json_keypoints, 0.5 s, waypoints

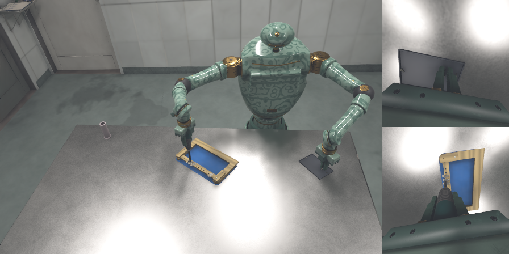R 550 -476 197, 0 0 -100, -85 52 0, 35. L 575 217 18, 0 1 -100, 84 54 0, 8. Base. Camera 1646 -253 1282, -74 -13 -66, -8 99 -11
{"right": {"points": [549.7, -475.3, 317.2, 573.2, -490.4, 197.3, 526.0, -461.4, 197.2]}, "left": {"points": [575.7, 216.2, 137.7, 587.1, 224.9, 17.7, 563.7, 209.7, 17.7]}, "base": [0.0, 0.0, 0.000]}

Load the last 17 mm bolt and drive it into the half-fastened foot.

{"right": {"points": [549.3, -475.2, 318.6, 568.6, -487.5, 198.6, 529.8, -463.7, 198.6]}, "left": {"points": [575.0, 216.1, 134.3, 587.1, 225.0, 14.4, 562.7, 209.2, 14.3]}, "base": [0.0, 0.5, 0.000]}
